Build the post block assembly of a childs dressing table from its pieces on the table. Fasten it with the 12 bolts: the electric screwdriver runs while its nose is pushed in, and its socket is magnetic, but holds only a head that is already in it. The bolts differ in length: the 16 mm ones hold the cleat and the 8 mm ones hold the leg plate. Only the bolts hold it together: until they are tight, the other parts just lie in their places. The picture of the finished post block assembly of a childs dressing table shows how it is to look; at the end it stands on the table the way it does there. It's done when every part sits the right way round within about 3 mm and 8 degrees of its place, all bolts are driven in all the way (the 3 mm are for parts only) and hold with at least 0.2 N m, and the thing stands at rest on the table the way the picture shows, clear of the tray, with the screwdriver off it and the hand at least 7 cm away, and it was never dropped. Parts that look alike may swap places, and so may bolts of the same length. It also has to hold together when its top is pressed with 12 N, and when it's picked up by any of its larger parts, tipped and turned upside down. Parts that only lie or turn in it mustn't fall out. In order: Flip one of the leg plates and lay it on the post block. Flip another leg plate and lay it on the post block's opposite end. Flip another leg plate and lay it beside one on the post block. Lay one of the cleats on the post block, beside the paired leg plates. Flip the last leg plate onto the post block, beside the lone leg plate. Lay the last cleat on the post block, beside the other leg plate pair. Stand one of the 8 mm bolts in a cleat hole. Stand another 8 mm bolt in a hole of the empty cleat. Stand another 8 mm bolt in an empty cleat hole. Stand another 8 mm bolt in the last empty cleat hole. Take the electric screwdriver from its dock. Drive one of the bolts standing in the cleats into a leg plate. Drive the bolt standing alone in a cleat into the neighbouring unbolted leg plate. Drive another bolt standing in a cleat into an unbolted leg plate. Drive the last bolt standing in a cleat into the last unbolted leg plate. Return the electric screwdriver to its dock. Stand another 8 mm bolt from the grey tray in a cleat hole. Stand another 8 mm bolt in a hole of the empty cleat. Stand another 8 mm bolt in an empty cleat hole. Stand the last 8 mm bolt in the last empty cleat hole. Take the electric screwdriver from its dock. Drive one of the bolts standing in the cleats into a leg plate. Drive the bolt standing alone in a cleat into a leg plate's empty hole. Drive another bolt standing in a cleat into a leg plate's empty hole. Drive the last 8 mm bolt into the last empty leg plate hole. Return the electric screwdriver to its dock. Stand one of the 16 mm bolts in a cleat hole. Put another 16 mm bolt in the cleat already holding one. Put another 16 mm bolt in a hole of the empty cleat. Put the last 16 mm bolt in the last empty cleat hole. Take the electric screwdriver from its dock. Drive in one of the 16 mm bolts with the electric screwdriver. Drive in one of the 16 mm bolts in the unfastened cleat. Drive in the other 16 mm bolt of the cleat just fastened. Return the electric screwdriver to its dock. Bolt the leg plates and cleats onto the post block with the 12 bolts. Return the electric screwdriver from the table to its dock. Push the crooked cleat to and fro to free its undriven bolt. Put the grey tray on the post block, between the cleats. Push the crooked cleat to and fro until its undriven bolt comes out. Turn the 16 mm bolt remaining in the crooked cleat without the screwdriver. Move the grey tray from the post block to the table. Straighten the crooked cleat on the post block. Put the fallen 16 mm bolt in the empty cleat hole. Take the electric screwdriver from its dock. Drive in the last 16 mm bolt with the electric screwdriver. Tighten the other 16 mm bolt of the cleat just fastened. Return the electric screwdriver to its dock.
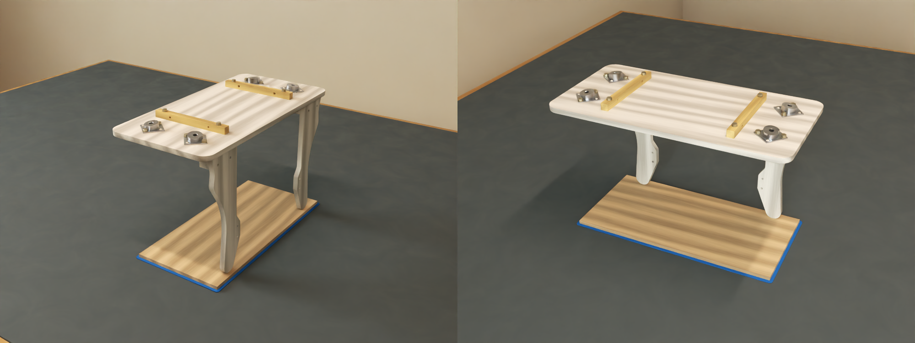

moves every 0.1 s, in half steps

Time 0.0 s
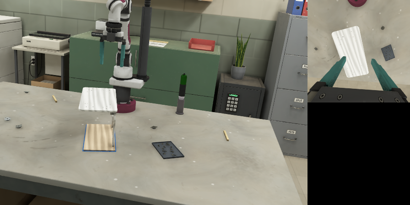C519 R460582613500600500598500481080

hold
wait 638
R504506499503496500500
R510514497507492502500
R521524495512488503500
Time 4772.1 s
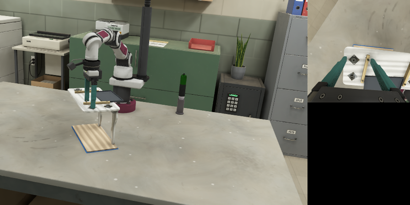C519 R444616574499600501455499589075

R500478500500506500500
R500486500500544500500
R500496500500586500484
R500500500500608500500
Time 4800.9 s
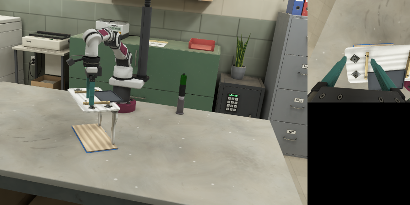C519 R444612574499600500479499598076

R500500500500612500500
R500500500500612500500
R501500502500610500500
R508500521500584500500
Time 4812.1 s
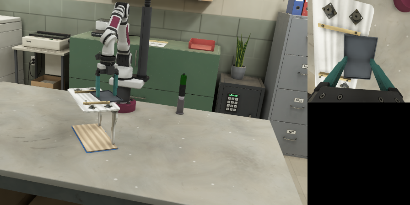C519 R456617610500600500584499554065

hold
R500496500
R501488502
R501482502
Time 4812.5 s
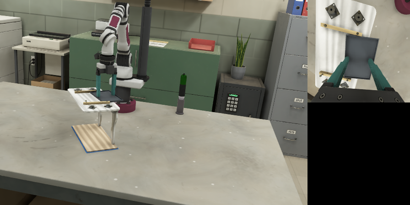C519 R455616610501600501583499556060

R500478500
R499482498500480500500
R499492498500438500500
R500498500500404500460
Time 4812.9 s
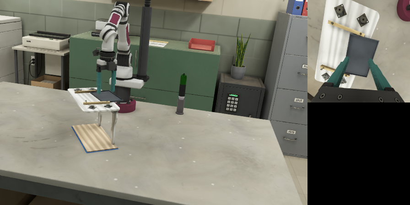C519 R455613610501600501571499571060

R500500500500390500460
R500500500500388500460
R500500500498386501460
R495500486497402500472
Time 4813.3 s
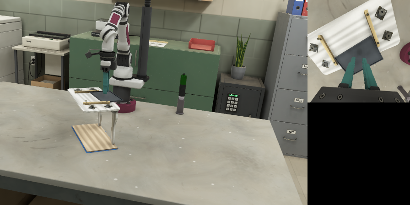C519 R455613609500600501508499600021

R481500454500434500500
R470500430500460500500
R469500421498472501500
R469500421498474501500
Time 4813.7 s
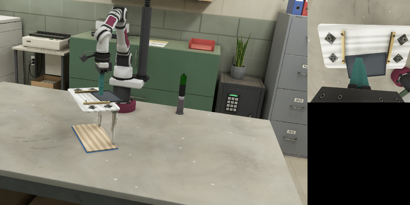C519 R451612599500600502463498593000

R468500419498474501500
R465500416497472500500
R467500415497472500500
R473502430496478501500
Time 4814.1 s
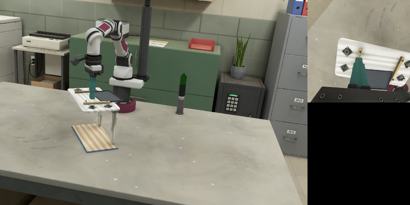C519 R444612580500600502444498583000

R485502464
R495506486
R499512496498500501500
R499518498
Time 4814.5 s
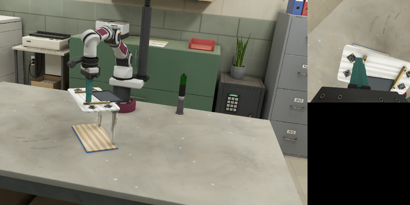C519 R442613575499600501440499580000

R500516500
R500512500
R500510500
R500508500
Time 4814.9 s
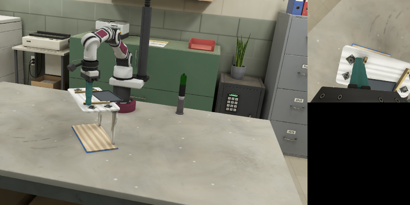C519 R442617576499600501440499580000

hold
hold
hold
hold
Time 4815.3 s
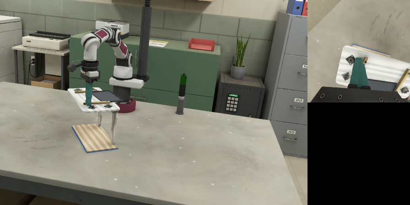C519 R442617575499600501440499580000

hold
hold
hold
hold
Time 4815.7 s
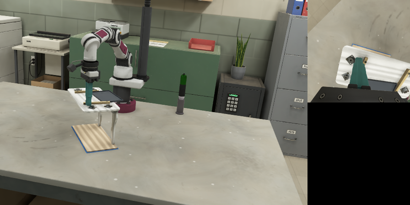C519 R442617575499600501440499580000

R500502500500500500528
hold
R498500501
hold
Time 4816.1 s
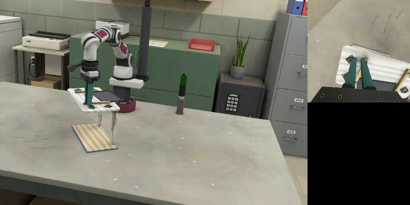C519 R442617576499600501440499580016

R503502498
hold
hold
hold
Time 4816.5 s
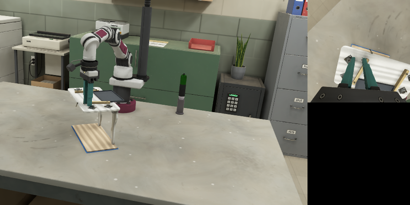C519 R441617576498600501439498579022

hold
hold
hold
hold
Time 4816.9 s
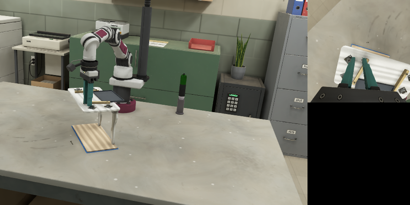C519 R441617576498600501439498579022

hold
hold
hold
hold
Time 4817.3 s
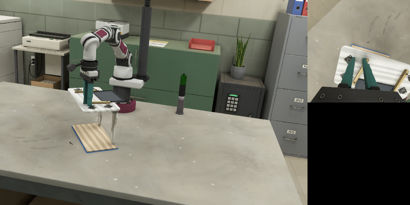C519 R441617576498600501439498579022

hold
hold
hold
hold
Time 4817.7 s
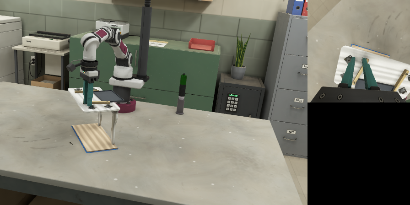C519 R441617576498600501439498579022

hold
hold
hold
hold
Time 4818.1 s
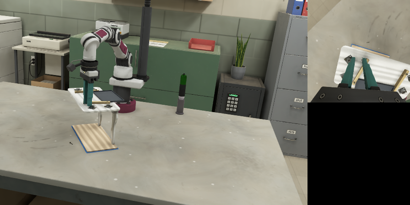C519 R441617576498600501439498579022

hold
hold
hold
hold
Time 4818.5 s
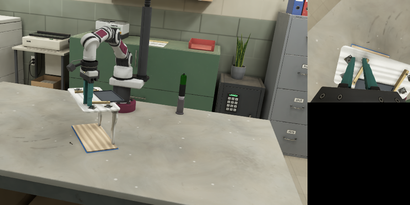C519 R441617576498600501438498579022

hold
hold
hold
hold
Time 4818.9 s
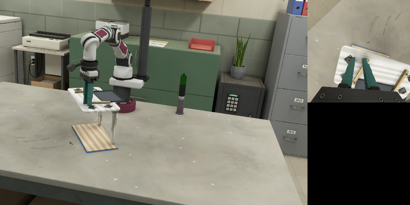C519 R441617576498600501438498579022

hold
hold
hold
hold
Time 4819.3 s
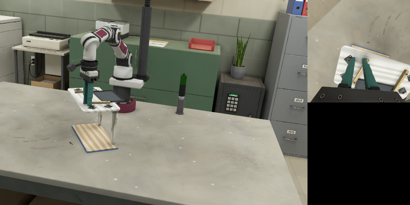C519 R441617576498600501438498579022

hold
hold
hold
hold
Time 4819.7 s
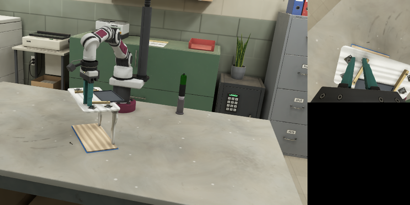C519 R441617576498600501438498579022

hold
hold
hold
hold
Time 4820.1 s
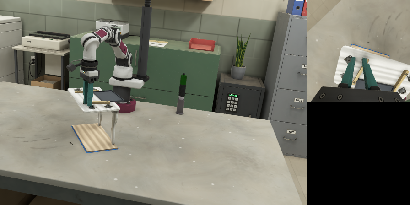C519 R441617576498600501438498579022

hold
hold
hold
hold
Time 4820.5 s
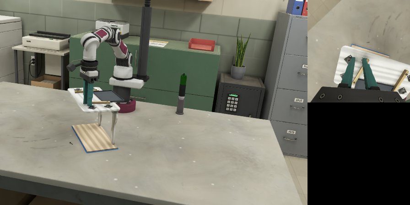C519 R441617576498600501438498579022

hold
hold
hold
hold
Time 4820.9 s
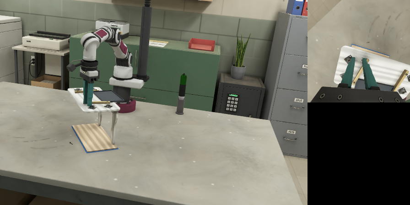C519 R441617576498600501438498579022

R503502500
hold
R503502500
hold
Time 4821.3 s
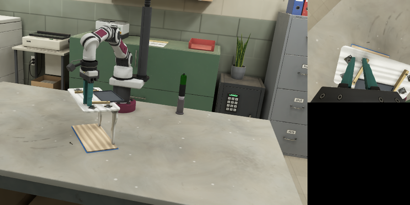C519 R441617576499600500438499579022

hold
hold
hold
hold
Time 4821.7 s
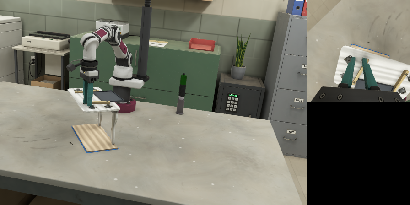C519 R441617576499600500438499579022

hold
hold
hold
hold
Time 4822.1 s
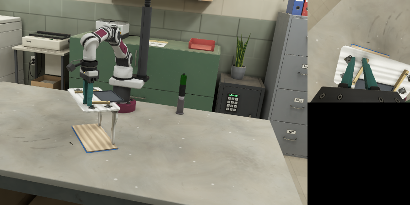C519 R441617576499600500438499579022

hold
hold
hold
hold
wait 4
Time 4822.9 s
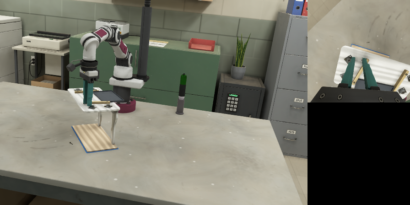C519 R441617576499600500438499579022

hold
hold
hold
hold
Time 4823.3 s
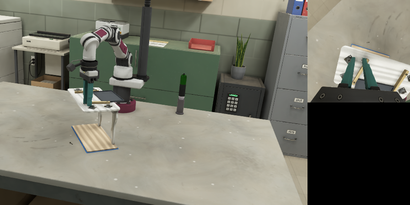C519 R441617576499600500438499579022

hold
hold
hold
hold
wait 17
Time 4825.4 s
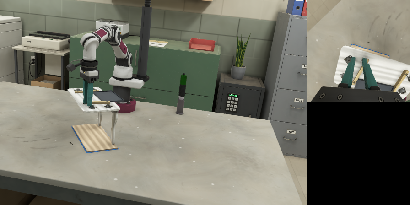C519 R441617576499600500438499579022

hold
hold
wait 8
R502502499502504499487
hold
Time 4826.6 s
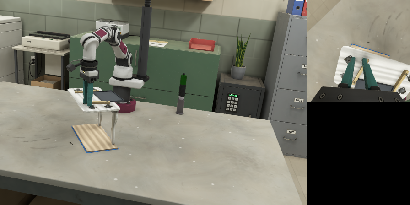C519 R441617576499600501438499579020

R503502500500504500500
hold
hold
R506496501
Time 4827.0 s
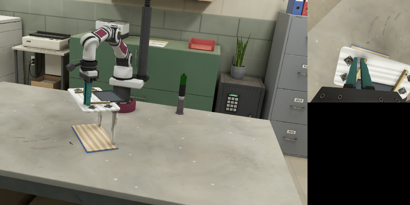C519 R441617576498600500439498579009

R507488502
R507480500
R506472501
R503478500502516499500
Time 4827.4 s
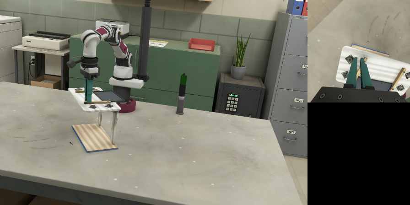C519 R442613576499600501440499580008

R500492500500534500500
R506500495500530500500
R514500492500514500540
R512500493500504500540
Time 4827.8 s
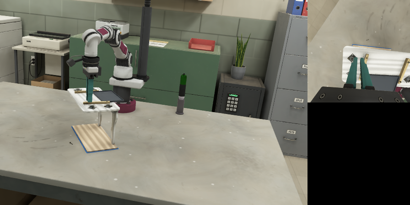C519 R443613575499600501454499589011

R505498496500500500540
R502500499500500500540
R500500500500500500540
R500500500500500500533
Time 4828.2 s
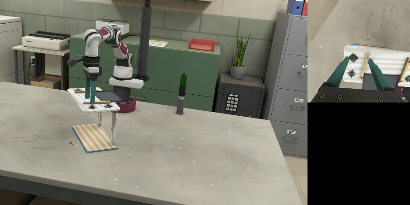C519 R444613575499600501455499589061

hold
hold
hold
R500508500
R502516499
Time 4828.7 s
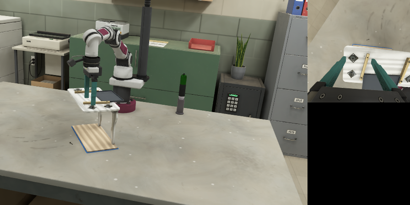C519 R444613575499600501455499589080

R499520498
R499518498
R498514501
R500510500
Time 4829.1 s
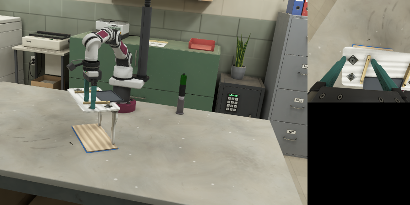C519 R444617575499600501455499589080

R500506500
hold
hold
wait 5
R500500500500500500492
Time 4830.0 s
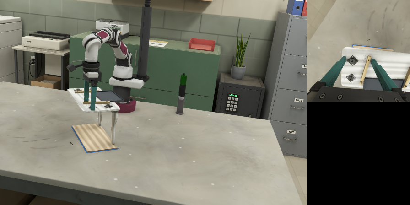C519 R444618575499600501455499589080

hold
hold
hold
R500500500500500500483
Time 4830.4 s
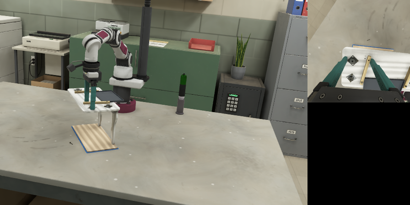C519 R444617574499600500454499589067

hold
R498502501
R500502500
R499500498
